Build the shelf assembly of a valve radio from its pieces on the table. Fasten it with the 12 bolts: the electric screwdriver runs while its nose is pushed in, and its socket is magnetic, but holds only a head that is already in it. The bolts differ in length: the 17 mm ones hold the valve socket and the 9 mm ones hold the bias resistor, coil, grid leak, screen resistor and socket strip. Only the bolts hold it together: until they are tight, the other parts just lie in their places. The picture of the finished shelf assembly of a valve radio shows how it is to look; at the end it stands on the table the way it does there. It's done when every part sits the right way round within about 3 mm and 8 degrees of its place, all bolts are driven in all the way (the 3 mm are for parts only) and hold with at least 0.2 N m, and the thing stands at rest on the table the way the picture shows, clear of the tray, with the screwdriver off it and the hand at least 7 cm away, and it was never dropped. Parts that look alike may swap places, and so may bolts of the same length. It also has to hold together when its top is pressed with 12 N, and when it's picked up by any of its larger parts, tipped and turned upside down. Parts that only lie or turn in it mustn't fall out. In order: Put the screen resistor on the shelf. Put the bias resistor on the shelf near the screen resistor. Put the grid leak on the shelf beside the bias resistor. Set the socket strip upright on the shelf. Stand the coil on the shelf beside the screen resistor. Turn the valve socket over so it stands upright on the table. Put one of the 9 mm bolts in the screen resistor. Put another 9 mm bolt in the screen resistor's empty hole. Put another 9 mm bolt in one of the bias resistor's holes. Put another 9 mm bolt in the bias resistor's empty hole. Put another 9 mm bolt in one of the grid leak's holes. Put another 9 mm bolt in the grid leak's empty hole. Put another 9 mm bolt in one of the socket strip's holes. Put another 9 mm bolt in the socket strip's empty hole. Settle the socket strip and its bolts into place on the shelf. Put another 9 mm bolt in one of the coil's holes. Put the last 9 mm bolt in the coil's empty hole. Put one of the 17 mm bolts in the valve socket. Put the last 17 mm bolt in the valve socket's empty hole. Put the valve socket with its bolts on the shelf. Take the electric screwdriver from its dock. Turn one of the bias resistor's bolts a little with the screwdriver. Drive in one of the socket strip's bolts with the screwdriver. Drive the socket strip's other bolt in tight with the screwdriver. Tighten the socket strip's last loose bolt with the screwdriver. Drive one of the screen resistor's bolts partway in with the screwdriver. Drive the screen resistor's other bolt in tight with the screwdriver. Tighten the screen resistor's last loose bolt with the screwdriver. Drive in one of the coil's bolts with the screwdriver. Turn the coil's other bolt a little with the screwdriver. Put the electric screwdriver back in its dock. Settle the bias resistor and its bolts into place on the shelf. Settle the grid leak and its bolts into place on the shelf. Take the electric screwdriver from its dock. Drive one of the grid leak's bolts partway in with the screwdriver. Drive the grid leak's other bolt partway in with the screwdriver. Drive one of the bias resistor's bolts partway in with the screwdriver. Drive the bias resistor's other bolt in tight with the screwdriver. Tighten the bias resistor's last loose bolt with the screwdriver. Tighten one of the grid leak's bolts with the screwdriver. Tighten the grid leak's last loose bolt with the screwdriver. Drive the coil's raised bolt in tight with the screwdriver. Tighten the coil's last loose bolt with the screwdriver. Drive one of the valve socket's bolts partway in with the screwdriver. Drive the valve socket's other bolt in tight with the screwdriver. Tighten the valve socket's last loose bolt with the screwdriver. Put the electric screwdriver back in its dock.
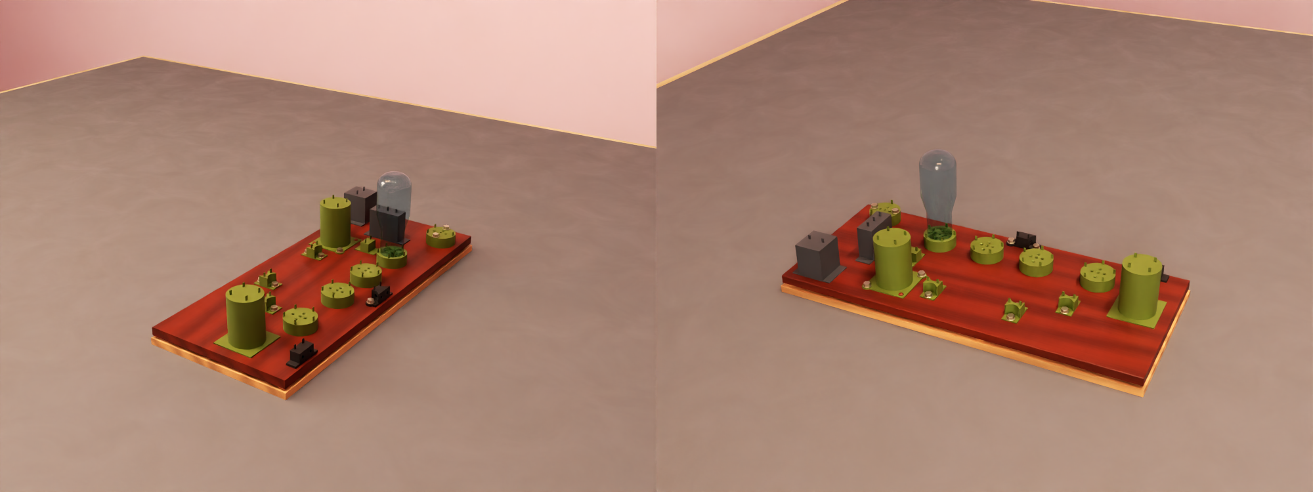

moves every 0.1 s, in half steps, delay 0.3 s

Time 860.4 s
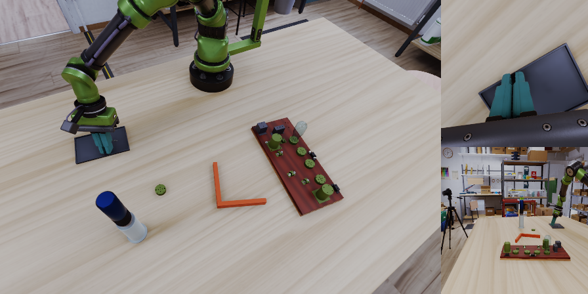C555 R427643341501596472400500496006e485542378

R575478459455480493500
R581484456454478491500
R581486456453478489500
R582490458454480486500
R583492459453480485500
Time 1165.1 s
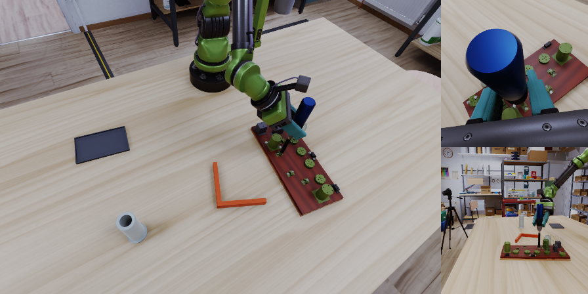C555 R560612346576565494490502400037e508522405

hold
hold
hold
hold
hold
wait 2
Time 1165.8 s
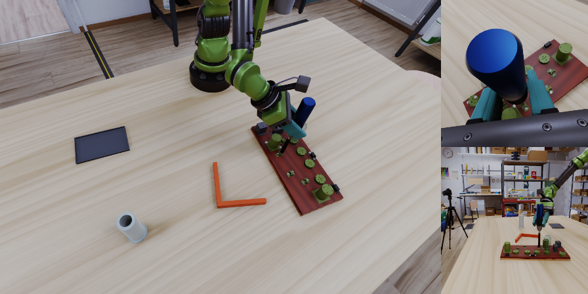C555 R560612346576565494490502400037e508522405

hold
hold
hold
hold
hold
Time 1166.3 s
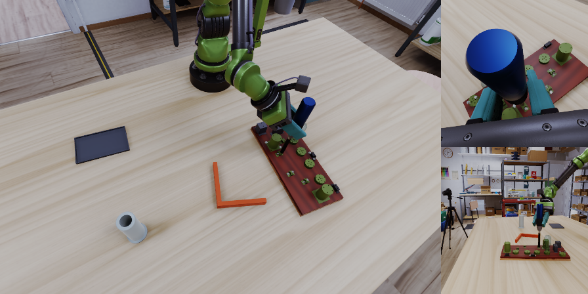C555 R560612346576565494490502400037e508522405

hold
hold
hold
hold
hold
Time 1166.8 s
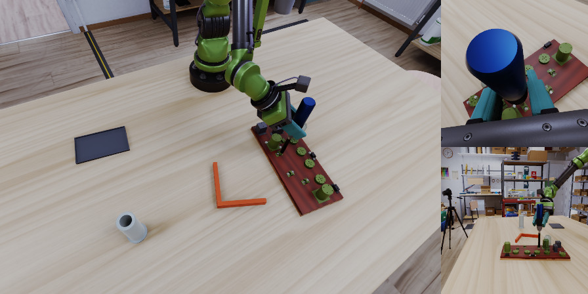C555 R560612346576565494490502400037e508522405

hold
hold
hold
hold
hold
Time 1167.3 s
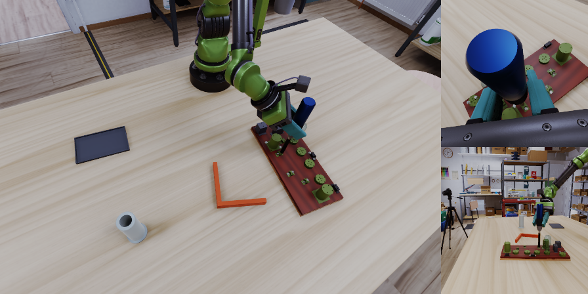C555 R560612346576565494490502400037e508522405

hold
hold
hold
hold
hold
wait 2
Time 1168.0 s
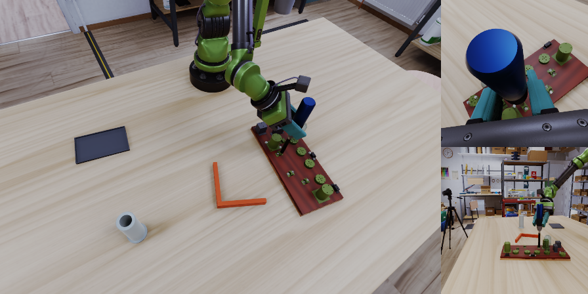C555 R560612346576565494490502400037e508522405

hold
hold
hold
R499500498
R498500496
hold
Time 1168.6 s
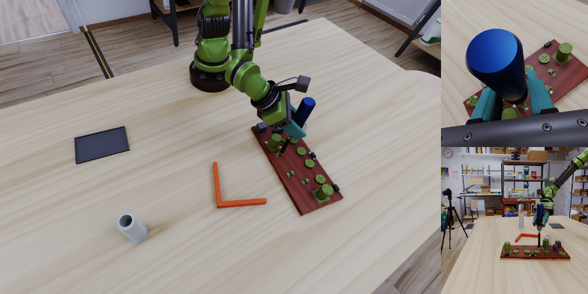C555 R560612346576565494490502400037e508522405

hold
hold
hold
hold
hold
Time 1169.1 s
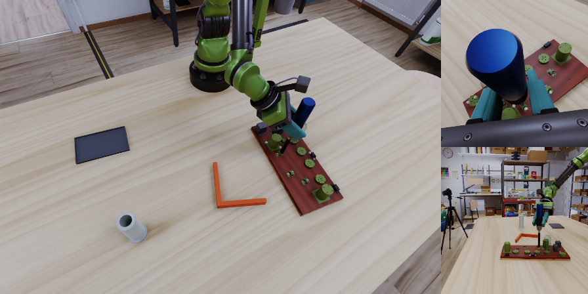C555 R560612346576564494490502400037e508522405

hold
hold
hold
hold
hold
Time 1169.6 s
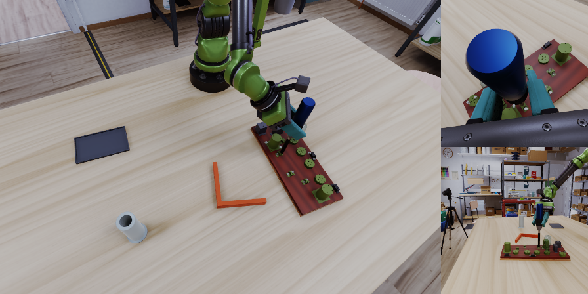C555 R560612346576564494490502400037e508522405

hold
hold
hold
hold
hold
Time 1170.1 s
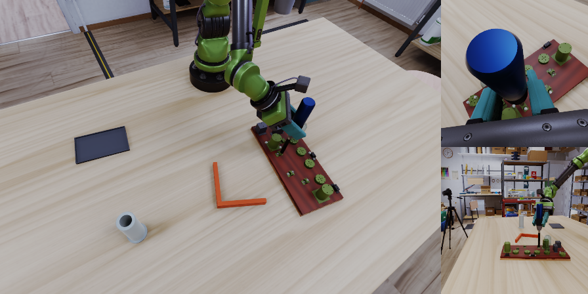C555 R560612346576564494490502400037e508522405

hold
hold
hold
hold
hold
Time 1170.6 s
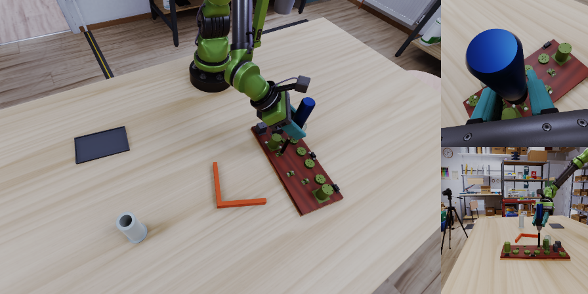C555 R560612346576564494490502400037e508522405

hold
hold
hold
hold
hold
hold
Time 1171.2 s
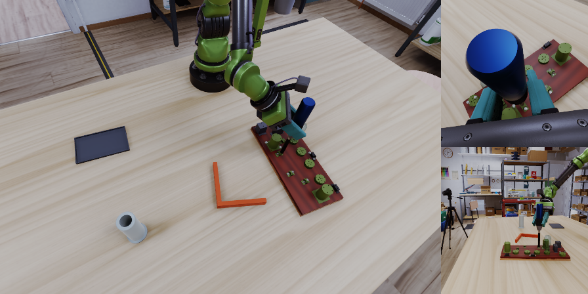C555 R560612346576564494490502400037e508522405

hold
hold
hold
hold
hold
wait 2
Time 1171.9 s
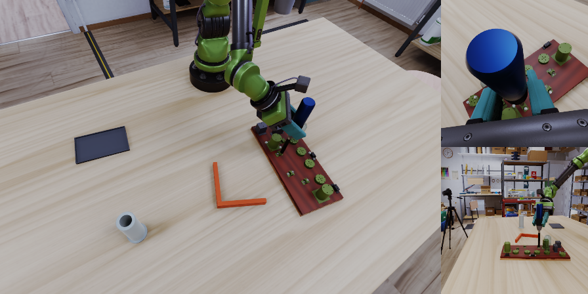C555 R560612346576564494490502400037e508522405

hold
hold
hold
hold
hold
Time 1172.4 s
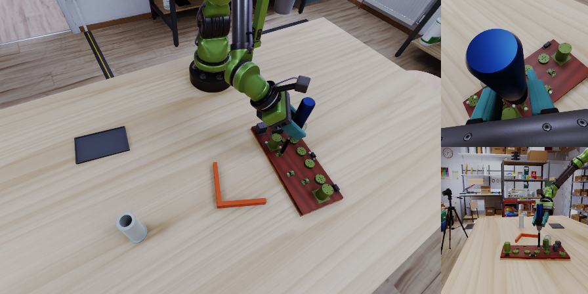C555 R560612346576564494490502400037e508522405

hold
hold
hold
hold
hold
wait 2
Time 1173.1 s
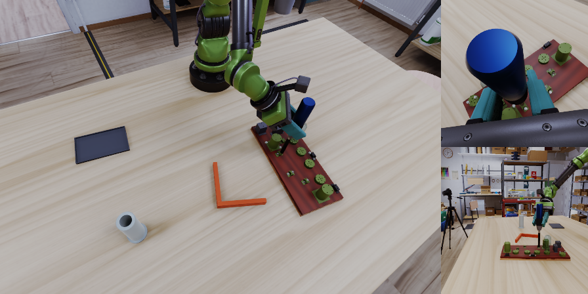C555 R560612346576564494490502400037e508522405

hold
hold
hold
hold
hold
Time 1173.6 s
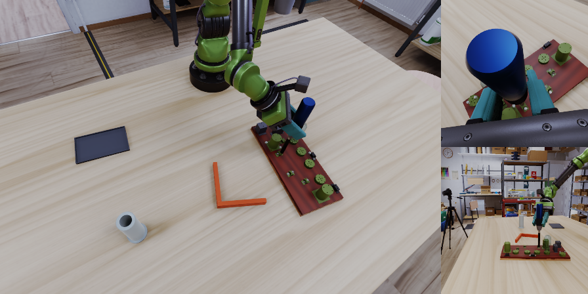C555 R560612346576564494490502400037e508522405

hold
hold
hold
hold
hold
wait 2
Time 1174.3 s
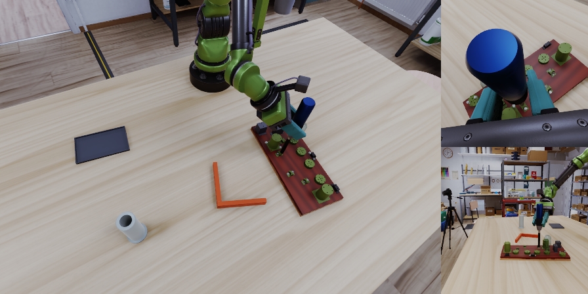C555 R560612346576564494490502400037e508522405

hold
hold
hold
hold
hold
hold
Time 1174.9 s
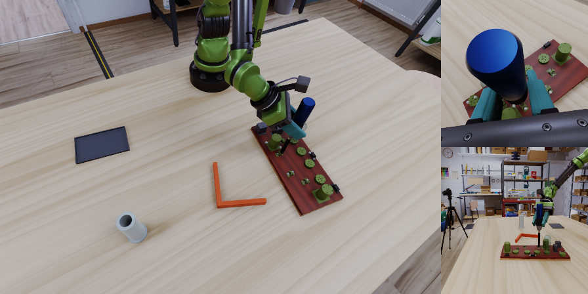C555 R560612346576564494490502400037e508522405

hold
hold
hold
hold
hold
hold
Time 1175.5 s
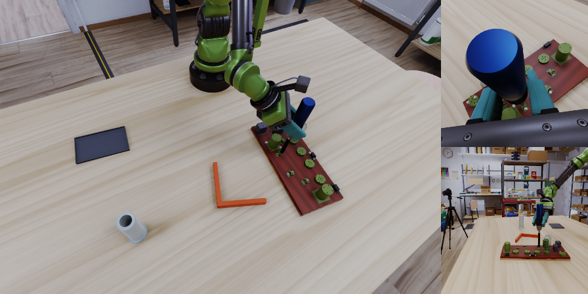C555 R560612346576564494490502400037e508522405

hold
hold
hold
hold
hold
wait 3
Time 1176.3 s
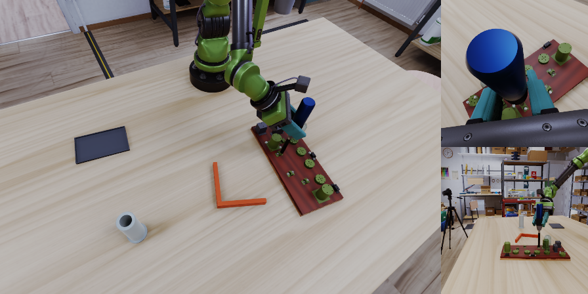C555 R560612346576564494490502400037e508522405

hold
hold
hold
hold
hold
